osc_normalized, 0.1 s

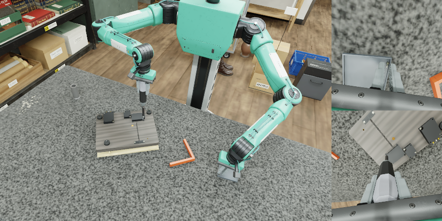R 575 -148 1023, 0 0 -100, 9 -100 0, 32. L 684 326 789, 2 -19 -98, 12 -97 19, 10. Base. Camera 1359 272 1751, -67 -25 -69, -40 91 6

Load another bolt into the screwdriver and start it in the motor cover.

[0.000, 0.000, 0.000, 0.000, 0.000, 0.000, 0.60, -0.001, -0.006, -0.007, 0.000, 0.000, 0.000, 0.81, 0.000, 0.000, 0.000]
